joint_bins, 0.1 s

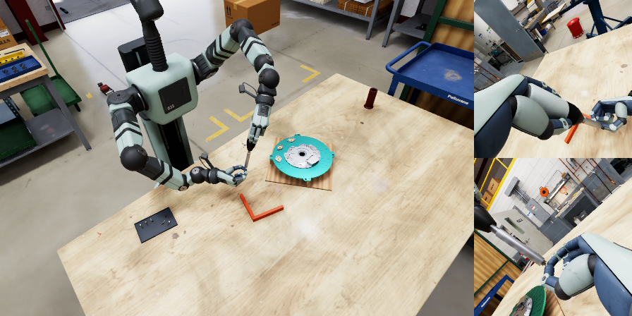R joints 89 24 36 94 -66 31 -4, 580 1 142, 28 95 16, 96 -28 -1, 0, tips 15 33 91, 16 44 92, 6 38 53, -9 36 47. L joints 139 14 31 75 -6 -41 -27, 591 29 298, -9 -26 -96, -71 70 -12, 27, tips 13 -19 104, 19 -59 105, 5 -58 105, -8 -36 47. Torso joints 630. Base. Camera 1154 -475 983, -55 42 -72, 66 75 -7

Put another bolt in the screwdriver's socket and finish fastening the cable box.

128 128 128 128 128 128 128 0 128 128 128 128 128 128 128 128 128 128 128 128 128 128 128 128 128 128 128 37 128 128 128 128 128 128 128 128 128 128 128 128 128 128 128 128
